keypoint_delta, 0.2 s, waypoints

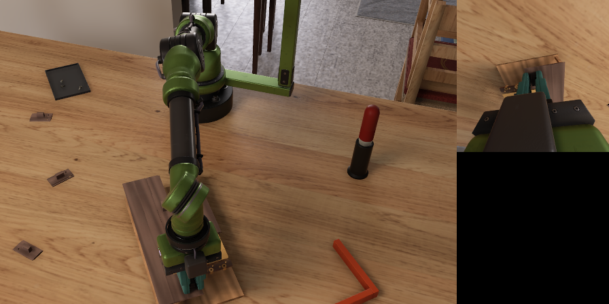R -60 792 525, 0 100 0, -94 0 -35, 15. Camera 856, 0 68 74, 100 -1 0

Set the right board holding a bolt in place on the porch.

R500496501500501499500501499
